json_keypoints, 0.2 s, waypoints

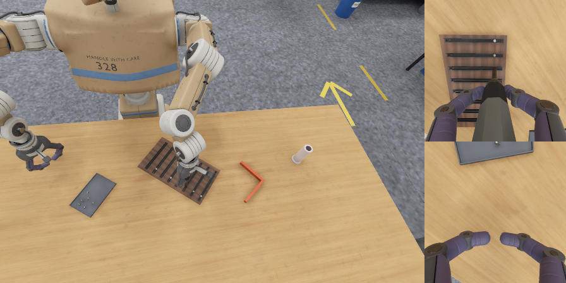R 369 -303 851, 0 0 -100, 65 -76 0, 12, tips 0 -15 130, 0 14 130. L 520 169 897, -1 -2 -100, 78 -62 1, 22, tips 0 18 145, 0 -21 145. Base. Camera 785 117 1637, -46 21 -86, 20 97 12
{"right": {"points": [368.9, -302.9, 970.8, 358.5, -290.8, 850.8, 379.3, -314.9, 850.8], "thumb": [0.0, -14.6, 129.5], "index": [0.0, 13.8, 130.1]}, "left": {"points": [520.5, 171.7, 1017.3, 536.4, 156.3, 897.5, 503.1, 182.7, 897.2], "thumb": [0.0, 18.4, 144.8], "index": [0.0, -20.7, 145.5]}, "base": [0.0, 0.0, 0.000]}

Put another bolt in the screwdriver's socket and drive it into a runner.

{"right": {"points": [369.6, -303.1, 970.4, 359.6, -290.5, 850.4, 380.0, -314.7, 850.3], "thumb": [0.0, -14.8, 129.5], "index": [0.0, 14.4, 130.2]}, "left": {"points": [519.6, 172.3, 1013.0, 528.4, 161.9, 893.0, 507.1, 179.1, 893.0], "thumb": [0.0, -4.1, 134.5], "index": [0.0, 13.2, 130.0]}, "base": [-0.2, -0.2, 0.001]}
